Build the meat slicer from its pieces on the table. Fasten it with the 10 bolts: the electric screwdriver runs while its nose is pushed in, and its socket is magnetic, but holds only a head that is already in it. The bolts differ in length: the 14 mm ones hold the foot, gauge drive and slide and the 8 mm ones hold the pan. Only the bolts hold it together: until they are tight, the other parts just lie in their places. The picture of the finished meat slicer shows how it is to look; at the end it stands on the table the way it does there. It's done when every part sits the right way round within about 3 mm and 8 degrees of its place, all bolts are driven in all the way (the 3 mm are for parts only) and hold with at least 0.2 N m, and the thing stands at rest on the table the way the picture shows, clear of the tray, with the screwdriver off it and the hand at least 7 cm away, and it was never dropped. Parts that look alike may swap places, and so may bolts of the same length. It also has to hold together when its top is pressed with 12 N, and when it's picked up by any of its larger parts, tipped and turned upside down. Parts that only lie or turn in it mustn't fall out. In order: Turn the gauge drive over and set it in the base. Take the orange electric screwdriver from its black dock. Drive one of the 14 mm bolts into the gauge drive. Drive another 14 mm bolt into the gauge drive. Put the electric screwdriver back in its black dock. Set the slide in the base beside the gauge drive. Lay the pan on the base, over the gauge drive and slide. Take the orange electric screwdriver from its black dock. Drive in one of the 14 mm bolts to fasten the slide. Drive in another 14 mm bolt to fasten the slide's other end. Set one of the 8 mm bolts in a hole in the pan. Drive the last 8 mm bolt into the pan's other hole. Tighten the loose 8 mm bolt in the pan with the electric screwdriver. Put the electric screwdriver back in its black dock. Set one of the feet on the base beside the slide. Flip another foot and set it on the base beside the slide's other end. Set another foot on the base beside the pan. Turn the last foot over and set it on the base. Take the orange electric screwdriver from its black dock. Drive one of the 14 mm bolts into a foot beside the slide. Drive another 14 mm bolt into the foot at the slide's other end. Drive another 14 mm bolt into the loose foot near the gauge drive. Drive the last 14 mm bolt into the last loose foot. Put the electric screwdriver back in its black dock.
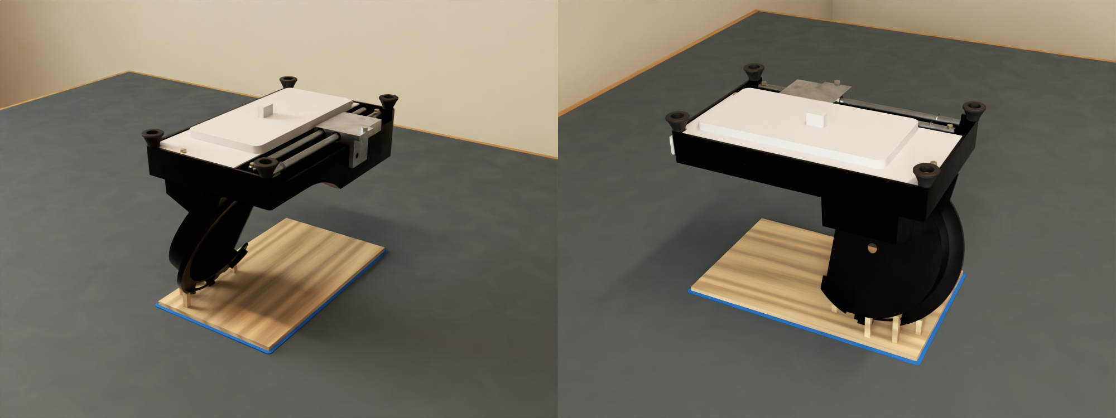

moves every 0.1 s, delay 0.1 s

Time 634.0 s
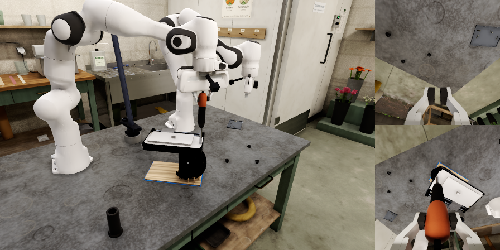C525 R514570456501600499407500463034e395509477 L583593551500600499524501597009e476502591

R499499500
hold
hold
hold
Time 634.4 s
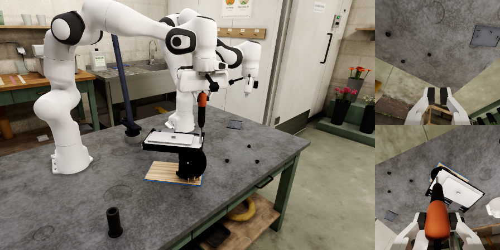C525 R514570456501600499407500464034e395508477 L583593551500600499524501597009e476502591

hold
R500499500
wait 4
R500500500
R500501500
R500503500
R500504500
R500505500
hold
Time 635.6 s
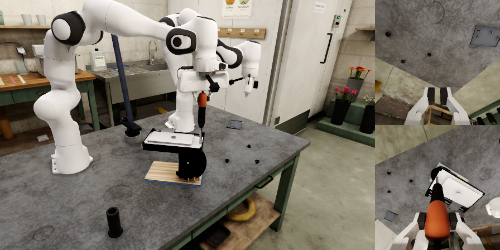C525 R514570456501600499407500464034e395509477 L583593551500600499524501597009e476502591

hold
R500503500
hold
hold
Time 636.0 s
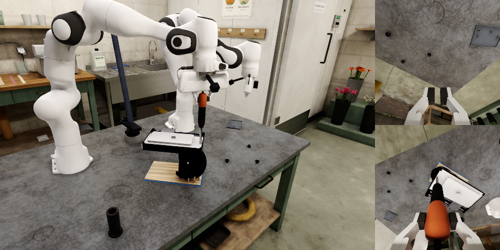C525 R514570456500600499407500463034e395509477 L583593551500600499524501597009e476502591

hold
hold
R500504501
hold
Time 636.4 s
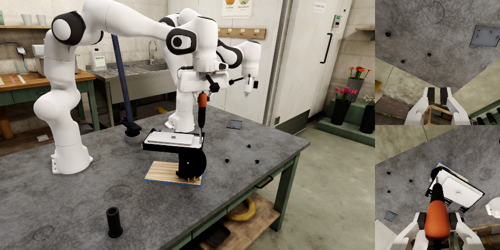C525 R514570456500600499407500464034e395509477 L583593551500600499524501597009e476502591

R499504501
hold
hold
R500504501
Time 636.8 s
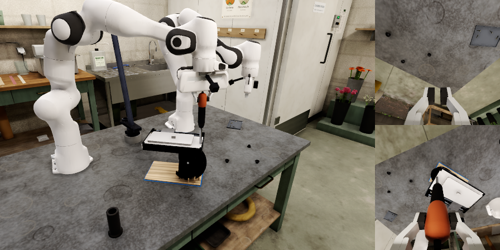C525 R514570456501600499407500464034e395508477 L583593551500600499524501597009e476502591

hold
hold
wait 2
R500502500
R500500500
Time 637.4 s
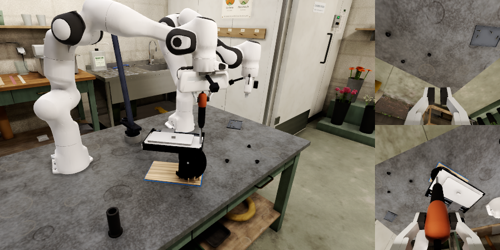C525 R514570456501600499407500464034e395509477 L583593551500600499524501597009e476502591

R500499500
R500500500
hold
hold
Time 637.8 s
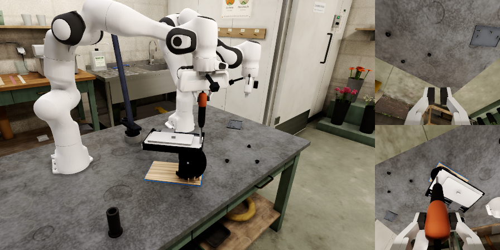C525 R514570456501600499407500464034e395509477 L583593551500600499524501597009e476502591

hold
hold
hold
hold
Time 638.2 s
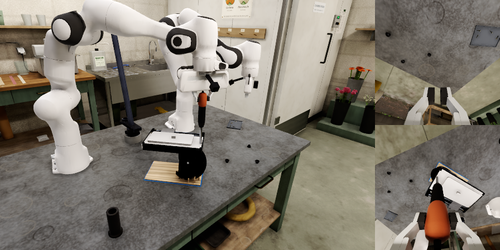C525 R514570456501600499407500464034e395509477 L583593551500600499524501597009e476502591

hold
hold
hold
hold
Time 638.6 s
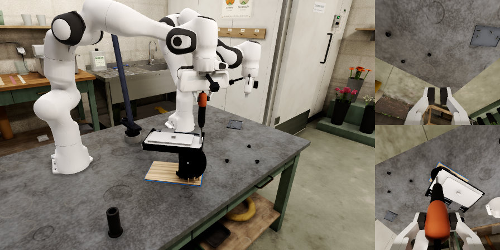C525 R514570456501600499407500464034e395509477 L583593551500600499524501597009e476502591

hold
hold
hold
hold
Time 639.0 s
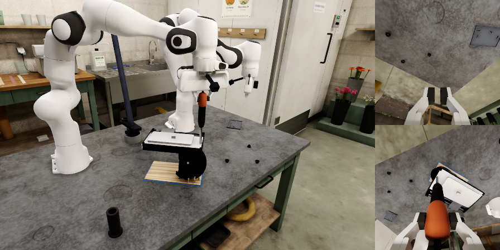C525 R514570456501600499407500464034e395509477 L583593551500600499524501597009e476502591

hold
hold
hold
hold
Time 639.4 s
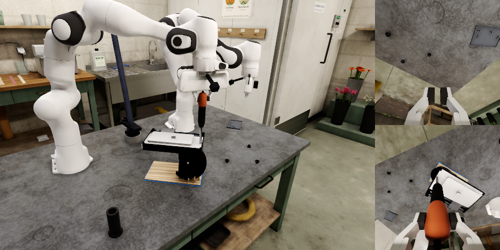C525 R514570456501600499407500464034e395509477 L583593551500600499524501597009e476502591

hold
hold
hold
hold
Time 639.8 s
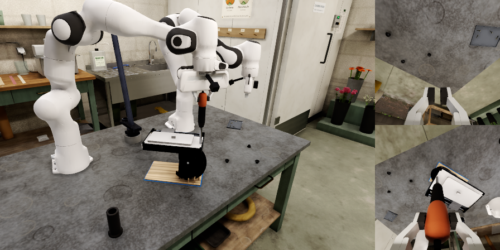C525 R514570456501600499407500464034e395509477 L583593551500600499524501597009e476502591

hold
hold
hold
hold
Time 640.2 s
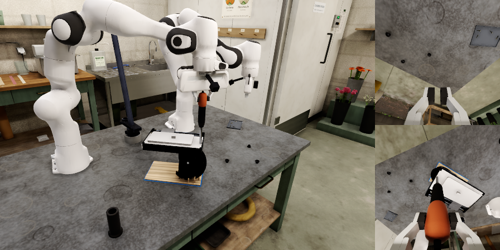C525 R514570456501600499407500464034e395509477 L583593551500600499524501597009e476502591

hold
hold
hold
hold
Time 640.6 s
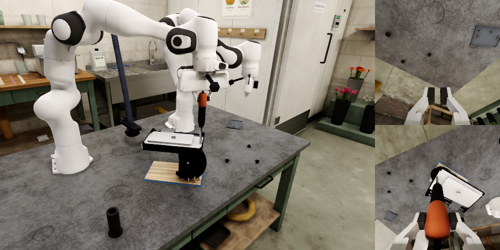C525 R514570456501600499407500464034e395509477 L583593551500600499524501597009e476502591

hold
hold
hold
hold
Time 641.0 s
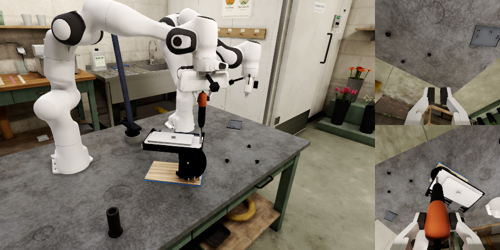C525 R514570456501600499407500464034e395509477 L583593551500600499524501597009e476502591

hold
hold
hold
hold
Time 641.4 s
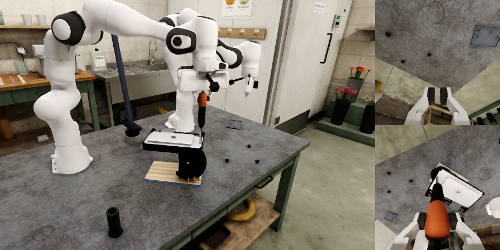C525 R514570456501600499407500464034e395509477 L583593551500600499524501597009e476502591

hold
hold
hold
R500498500
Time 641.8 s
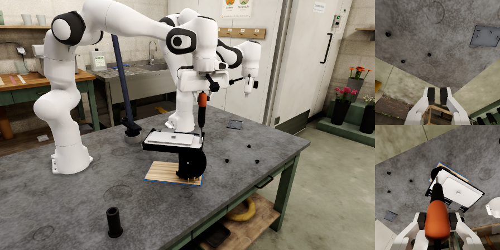C525 R514570456501600499407500464034e395509477 L583593551500600499524501597009e476502591

R500495500
R499488500
R498479501
R492474504501500500500
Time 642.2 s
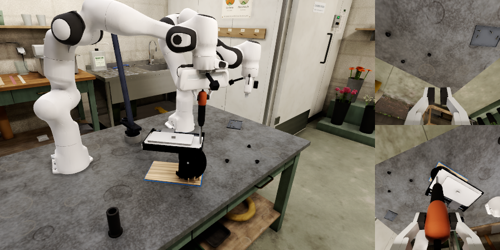C525 R513566456501600499407500464034e395508477 L583593551500600499524501597009e476502591

R484475507
R473478512501500500500
R463484516502500500500
R456490518
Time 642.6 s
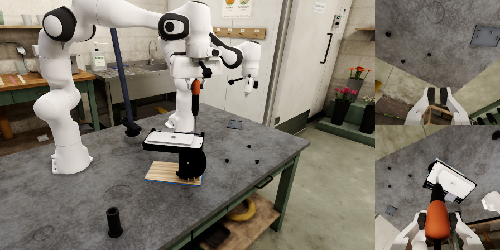C525 R503557461501600501407501464034e384504477 L583593551500600499524501597009e476502591

R453494518
R453497518
R454498517
R455500516
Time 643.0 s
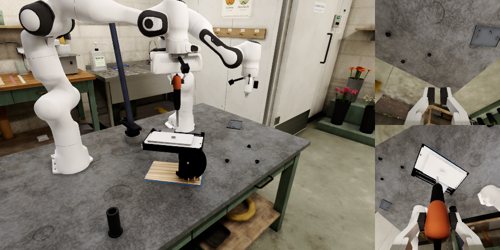C525 R484556470501600501407501464034e363500478 L583593551500600499524501597009e476502591

R455502515500499501500
R456506513499499501500e457503493
R458508511
R464510508499500500500
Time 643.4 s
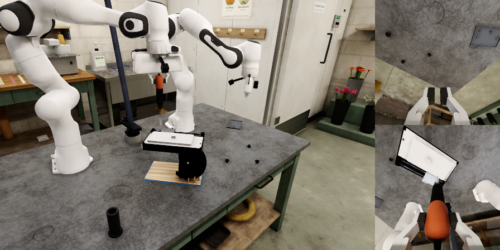C525 R465559476501600500407501463034e345501476 L583593551500600499524501597009e476502591

R473511506498500500500
R484511502
R493508501
R498504500
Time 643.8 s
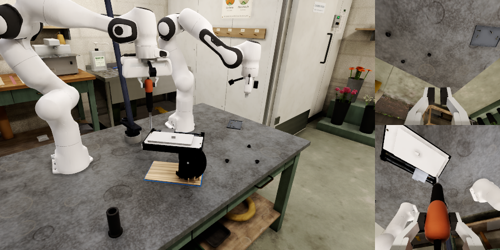C525 R457564478501600498407500463034e337503476 L583593551500600499524501597009e476502591

hold
hold
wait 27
R500500500
R500502501
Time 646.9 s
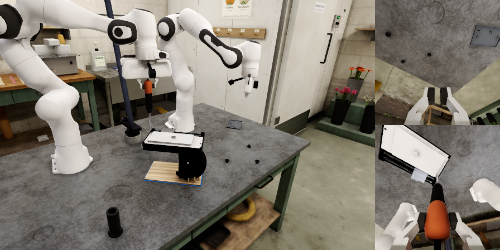C525 R457564478501600499407500463034e337503476 L583593551500600499524501597009e476502591

R500504501
R501505501
R501505501
R500506502
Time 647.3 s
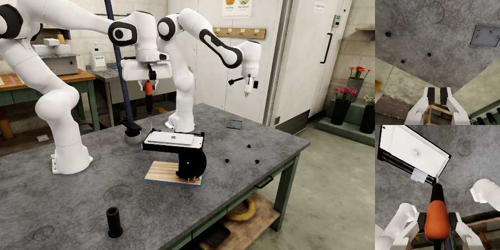C525 R457566479501600499407500463034e338503476 L583593551500600499524501597009e476502591

R500506502
R501505501
R501503500
R501502500
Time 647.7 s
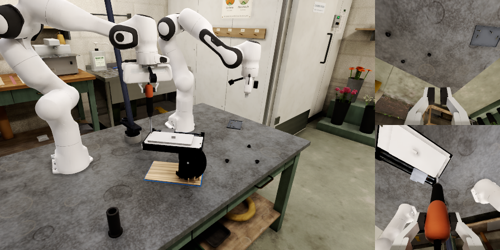C525 R458569479501600498407500463034e338503476 L583593551500600499524501597009e476502591

R500502500
R500503500
R499504500
R500505500
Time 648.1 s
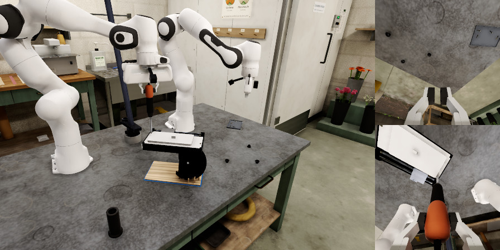C525 R458569479501600498407500463034e338503476 L583593551500600499524501597009e476502591

R500505500
R500505500
hold
R499504500
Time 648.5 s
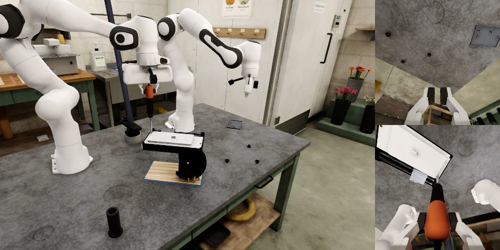C525 R458570479500600498407500463034e338503476 L583593551500600499524501597009e476502591

R499503500
hold
R500504500
hold
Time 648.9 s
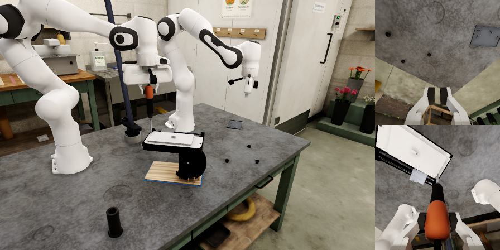C525 R458570479500600498407500463034e338503476 L583593551500600499524501597009e476502591

hold
R499503500
R499504500
hold
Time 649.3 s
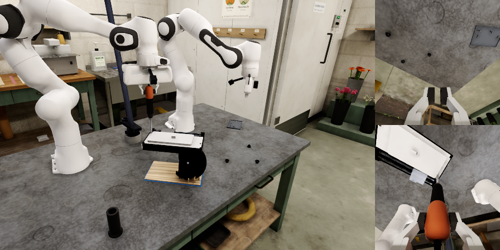C525 R458570479501600498407500463034e338503476 L583593551500600499524501597009e476502591

hold
hold
R499504500
hold
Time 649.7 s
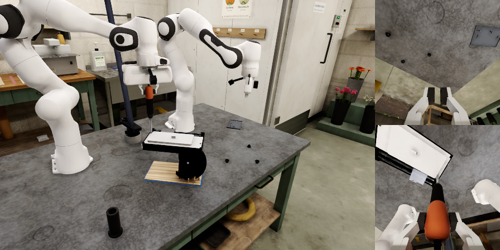C525 R458570479501600498407500463034e338503476 L583593551500600499524501597009e476502591

hold
hold
hold
hold
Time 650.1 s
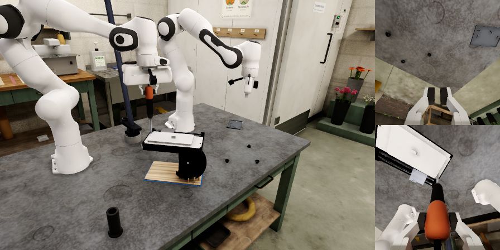C525 R458570479501600498407500463034e338503476 L583593551500600499524501597009e476502591

hold
R499504500
hold
hold
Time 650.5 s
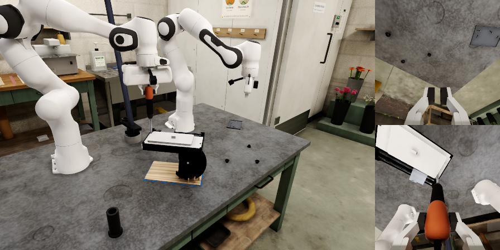C525 R457571479501600498407500463034e338503476 L583593551500600499524501597009e476502591

R500504501
hold
hold
hold
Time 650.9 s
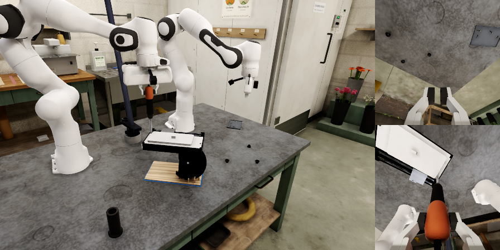C525 R458571479501600498407500463034e338503476 L583593551500600499524501597009e476502591

R499503500
R499501500
R499500500
R499499500
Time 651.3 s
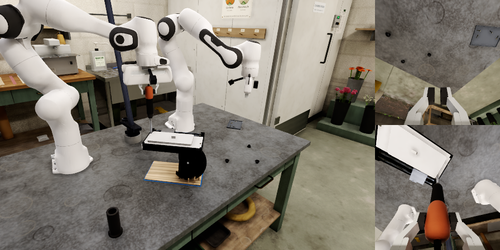C525 R458570479501600498407500463034e338503476 L583593551500600499524501597009e476502591

R500499500
hold
hold
hold
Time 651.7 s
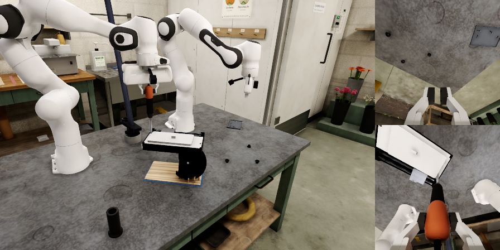C525 R458570479501600498407500463034e338503476 L583593551500600499524501597009e476502591

hold
hold
hold
hold
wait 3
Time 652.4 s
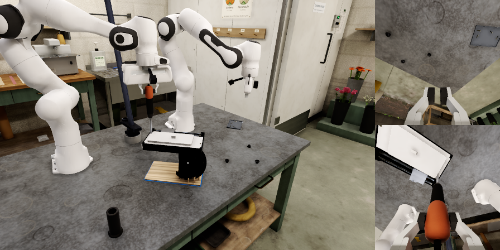C525 R458570479501600498407500463034e338503476 L583593551500600499524501597009e476502591

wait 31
R500498500
R500495500
R500487498
R499479496500501500500
R498479488500504500500
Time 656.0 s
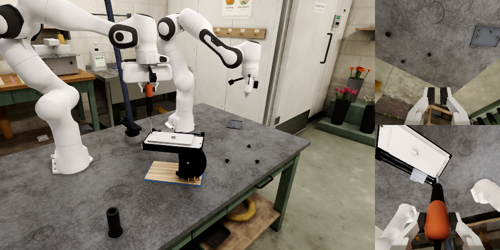C525 R457565478501600498407500464034e337503476 L583593551500600499524501597009e476502591

R497483478500506500500
R496488466500510500500
R494493457500513500500
R493498452500514500500
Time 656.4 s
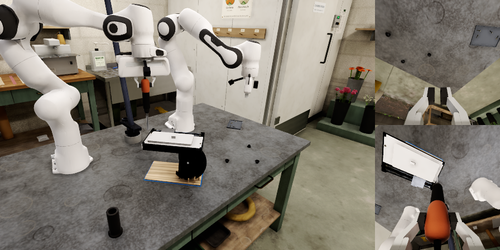C525 R455560465500600498403500477034e335503477 L583593551500600499524501597009e476502591

R493501451500513500500
R493504451500513500500
R494508450499514500500
R494511451499514500500
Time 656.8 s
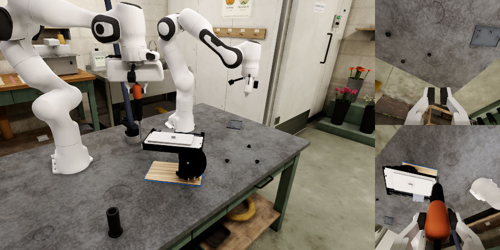C525 R451562445500600499400500497034e335503477 L583593551500600499524501597009e476502591

R493512452500513500500
R493512452500513500500
R492513452499514500500
R493514454499514500500
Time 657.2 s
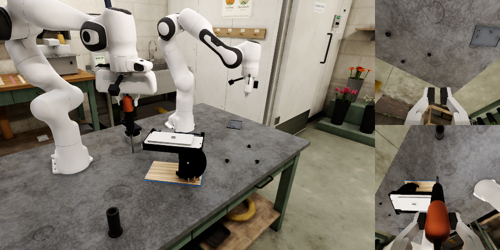C525 R447568424500600499401500517034e339502477 L583593551500600499524501597009e476502591

R493514456500513500500
R495517454500513500500
R495519452499513500500
R496521453499513501500
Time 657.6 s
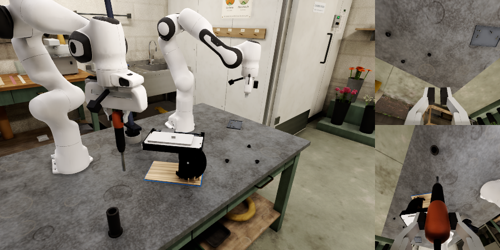C525 R443576405499600499407500536034e348501474 L583593551500600499524501597009e476502591

R497521456499512500500
R496522461500511500500
R494521465500510500500
R495516474499508500500
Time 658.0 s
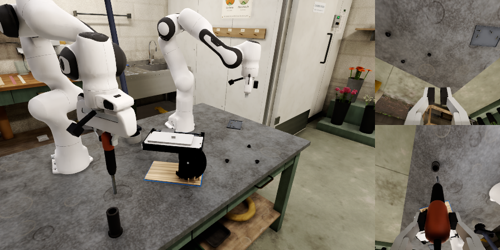C525 R440585388499600499414499551034e359501469 L583593551500600499524501597009e476502591

R496510483499505500500
R499504491
hold
hold
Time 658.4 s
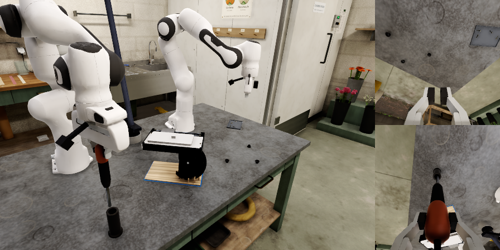C525 R439588383499600498417500555034e362501468 L583593551500600499524501597009e476502591

hold
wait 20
R501503501
R501509502500500499500
R501518504
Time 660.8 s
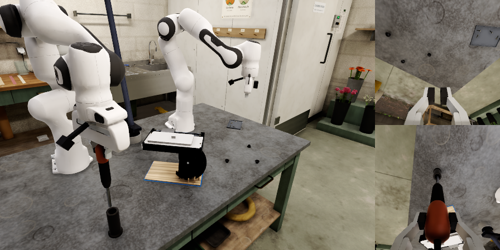C525 R440589383499600498416500555034e362501468 L583593551500600499524501597009e476502591

R500526504
R500535504
R500539501
R500537500
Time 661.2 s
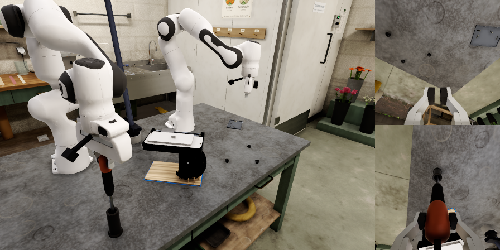C525 R440602385499600499416500555034e368502466 L583593551500600499524501597009e476502591

R500532499
R500523499
R500515499
R500507499
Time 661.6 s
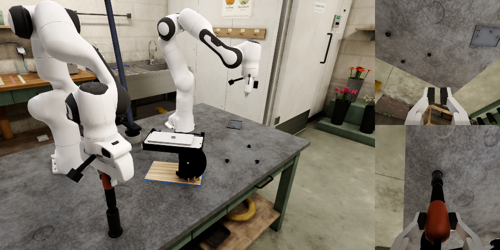C525 R440614384499600499416500555034e375503463 L583593551500600499524501597009e476502591

R500504500
R500502501
hold
hold
